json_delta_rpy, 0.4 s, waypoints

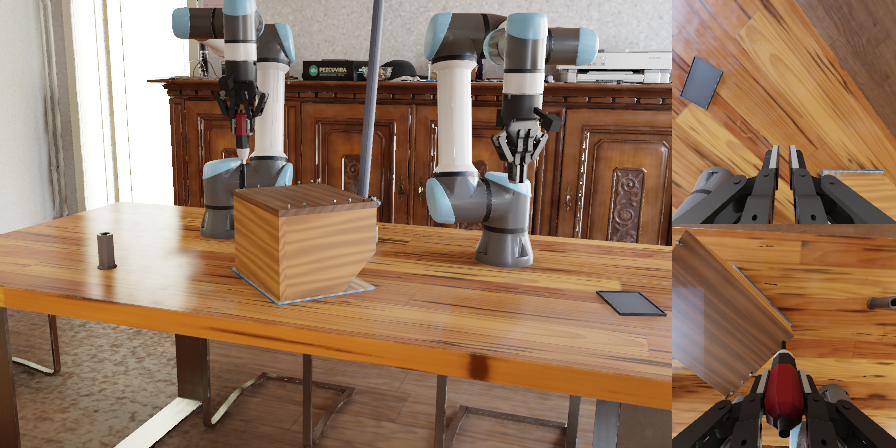R 386 -179 364, 0 0 -100, 5 -100 0, 30. L 482 480 301, 0 0 -100, 75 -67 0, 10. Camera 1868 602 491, -92 -33 -22, -34 94 0

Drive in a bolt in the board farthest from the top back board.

{"right": {"position": {"x": 0.1, "y": 0.1, "z": -4.0}, "rotation": {"roll": -0.2, "pitch": 0.2, "yaw": 0.0}, "grip": 0.01}, "left": {"position": {"x": 0.0, "y": 0.1, "z": 0.0}}}
